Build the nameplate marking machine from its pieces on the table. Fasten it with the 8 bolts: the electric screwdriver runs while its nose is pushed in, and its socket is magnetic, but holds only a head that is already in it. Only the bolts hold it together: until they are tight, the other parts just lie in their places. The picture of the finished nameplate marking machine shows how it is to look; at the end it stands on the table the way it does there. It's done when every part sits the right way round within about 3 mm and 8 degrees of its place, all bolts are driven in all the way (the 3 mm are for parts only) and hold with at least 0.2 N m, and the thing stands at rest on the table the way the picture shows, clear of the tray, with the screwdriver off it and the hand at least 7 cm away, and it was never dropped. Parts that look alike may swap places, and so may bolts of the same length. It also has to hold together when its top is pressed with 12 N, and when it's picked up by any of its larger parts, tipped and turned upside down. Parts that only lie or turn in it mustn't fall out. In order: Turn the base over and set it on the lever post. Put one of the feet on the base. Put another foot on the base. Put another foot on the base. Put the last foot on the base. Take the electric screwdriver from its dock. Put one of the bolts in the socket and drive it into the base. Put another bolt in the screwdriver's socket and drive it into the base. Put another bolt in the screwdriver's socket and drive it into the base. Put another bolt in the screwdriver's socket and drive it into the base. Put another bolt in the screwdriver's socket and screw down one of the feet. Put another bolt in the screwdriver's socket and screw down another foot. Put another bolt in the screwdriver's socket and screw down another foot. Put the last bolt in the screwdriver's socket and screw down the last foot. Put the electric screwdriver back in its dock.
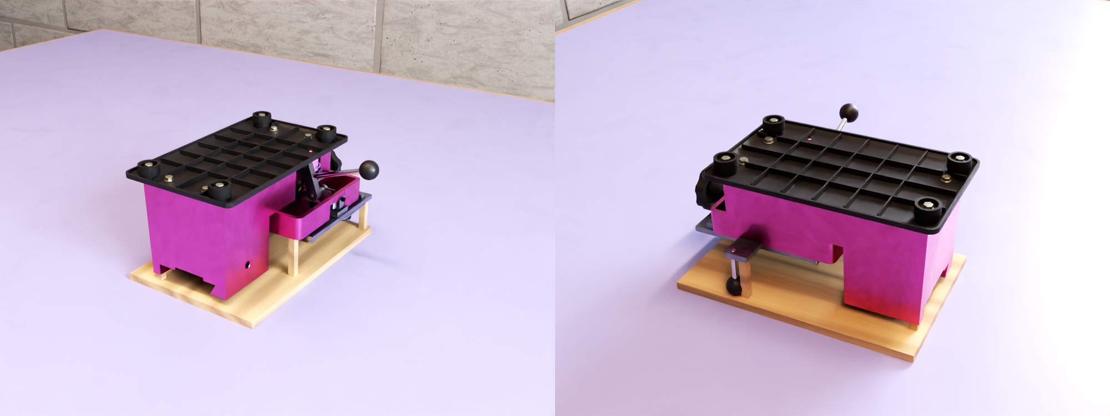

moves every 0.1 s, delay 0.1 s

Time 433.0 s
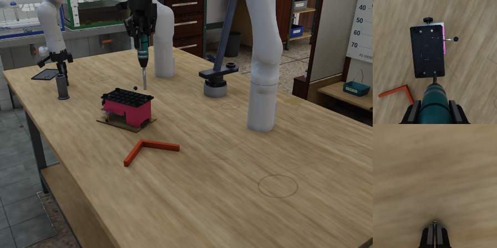C527 R359642631509599504463500593002e404500637 L461573536499600499557501582037e538473533

R503480498499498499500 L486497518500506500500
R507479495497494497500 L480495526500509500500
R512480491495489494500 L476495531500511500500e477508514
R519480487492483491500 L472495537500512500500
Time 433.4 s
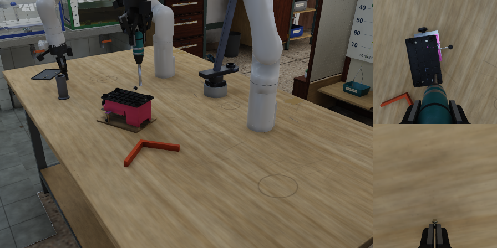C527 R362634629512599501457504590002e407495641 L455572545499600499565501576037e530475536

R523478483489479490500 L471495539500513500500
R526478480487476490500e499495518 L471495539500513500500
R528478479485475490500 L473495537500512501500
R528480479484475490500 L476496533500511501500
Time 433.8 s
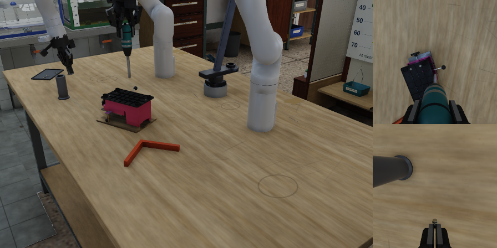C527 R372625621526596491433524570002e408493649 L443570561499600499578501562037e517481543

R528483479483475490500 L478496530501510501500
R528485479482476491500 L479496527500509500500
R528487480480477492500 L482496523500507500500
R528488480478477493500 L487497520500506500500
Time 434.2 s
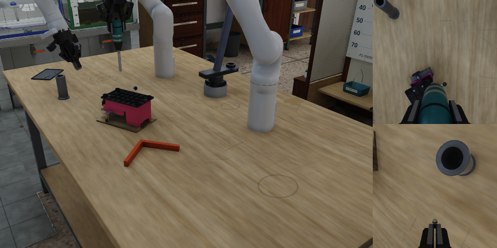C527 R384617611542588481418547533002e405494656 L433569574499600499586501551037e507488549

R529490479478477493500 L489498514501505501500
R529492478477479494500 L492500510501504501500
R528494478476480495500 L495501507
R528497479475481495500 L498502504500501500500
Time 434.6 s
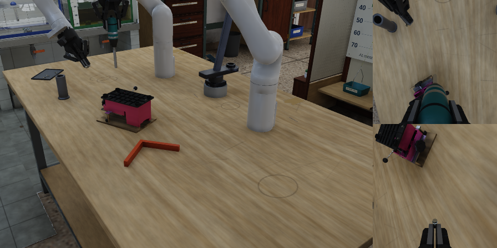C527 R397612602558576470419557488002e398499663 L429568579498600500589502545037e504491551

R528499479474482496500 L499503502
R528501480474483497500 L500503500
R527502479473485498500
R526504479473486498500
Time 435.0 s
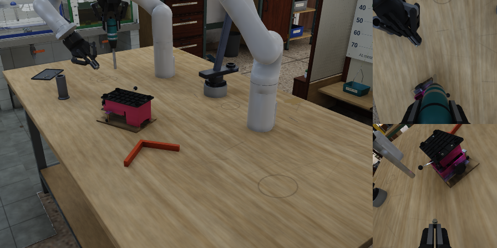C527 R409611593570560461430547447002e388510670 L429570580499600500590501544037e503491551

R527506480473487499500e471544520
R528508480472488499500
R525509482473491500500
R521509485477493500500
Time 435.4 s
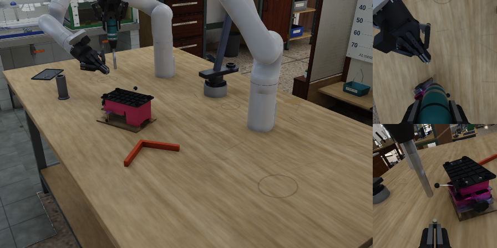C527 R421613585579541454443520420002e376530677 L429570580498600500590502544037e504491551

R516508489483495500500
R510506493489497500500
R505503497494499500500
hold
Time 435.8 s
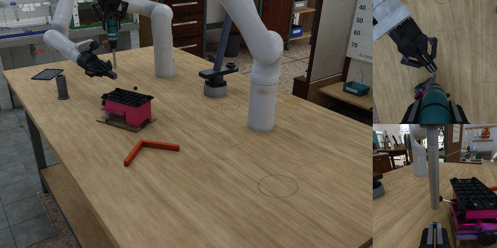C527 R427616581582531451449501414002e372541679 L429570580498600500590502544037e504491551

hold
hold
hold
hold
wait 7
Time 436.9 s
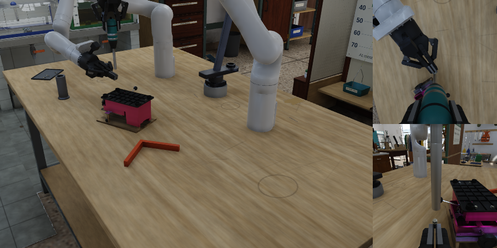C527 R427616581582530451449500414002e372541679 L429570580499600500590502544037e504491551

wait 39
L500501500
L500504501
L501507501
L501509500
L500508500
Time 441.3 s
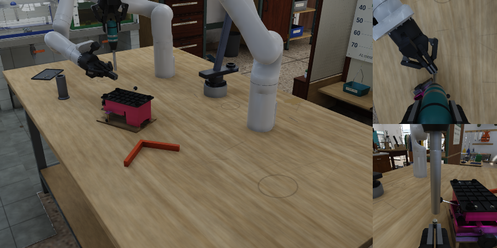C527 R427616581582530451449500414002e372541679 L429572580499600500590501544037e504491552

L500504500
L500502500
L500501500
L500501500
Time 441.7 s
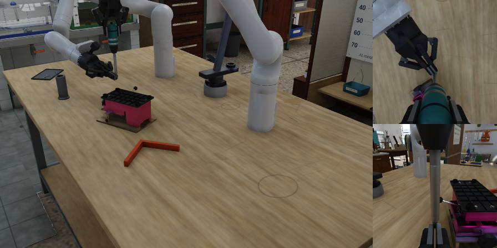C527 R427616581582530451449500414002e372541679 L429575580499600500590501544037e504491551

L500501500
hold
R500500500 L500500500
hold
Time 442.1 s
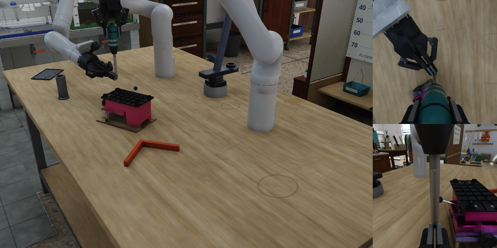C527 R427616581582531451449500414002e372541679 L429575580499600500590501544037e504491551

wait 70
R500499500500500500514
R500500500500500500504
hold
R498500501 L500498500
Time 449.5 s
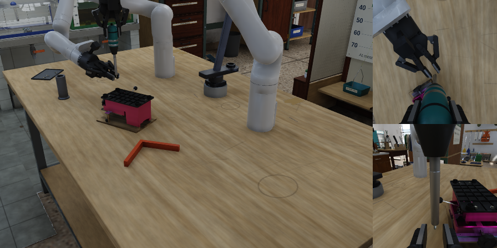C527 R427616581582531451449500414010e372541679 L429576580499600500590501544037e503491551

R494498503 L500496500
R489496507501500500500 L501494498
R485495510503501500500 L501494495
R483494512508502499500 L502496487
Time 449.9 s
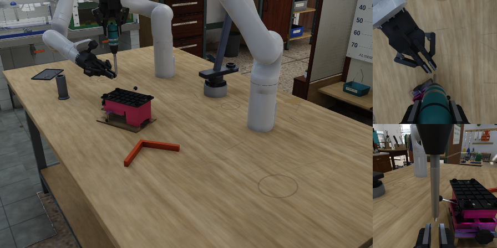C527 R423614583581532451448502415010e373539680 L430574579498600500590502544037e504490551

R482494514513504498500 L504498479
R478493517519507497500 L506499470
R473492523525509496500 L507500463
R469491526528511496500 L507501464
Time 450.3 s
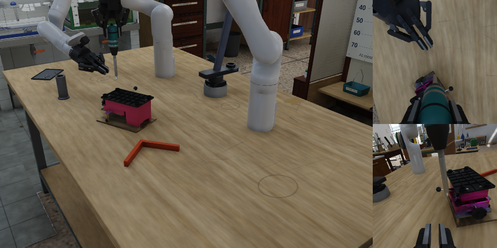C527 R414611591578541453441526424010e378527680 L432574568498600500590502544037e508487545

R468492527529513497500 L505500470
R468494527529514497500 L505500479
R467496528529516497500 L503503485
R467499529529517498500 L501504490
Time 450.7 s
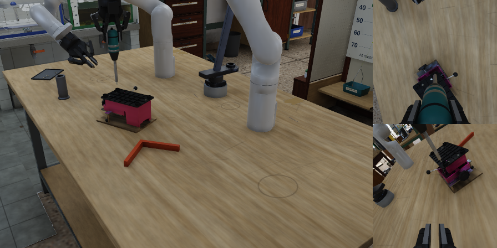C527 R399609602571556458430556456010e387512677 L434575557498600500590502544037e511484540

R466500529528518498500 L501505495
R467501528528519499500 L501505498
R466503529527521499500 L500503500
R466503528526522500500
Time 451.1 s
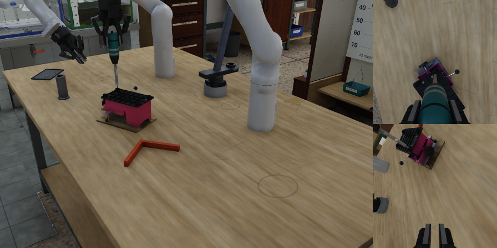C527 R384610614562570465426567504010e392505672 L434578556499600500590501544037e511484539

R466506530525523501500
R466506527524524502500
R465509529523525502500
R466509528522525502500
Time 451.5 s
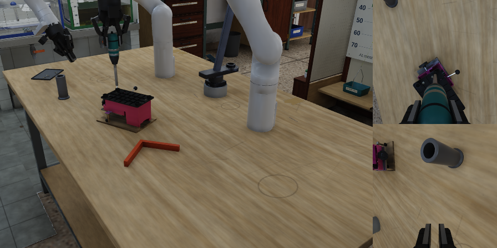C527 R369614627549582472436556552010e395502667 L434578556499600500590501544037e511484539

R466511529521526503500
R466513528519527504500
R465515528518528505500
R465517527518529506500
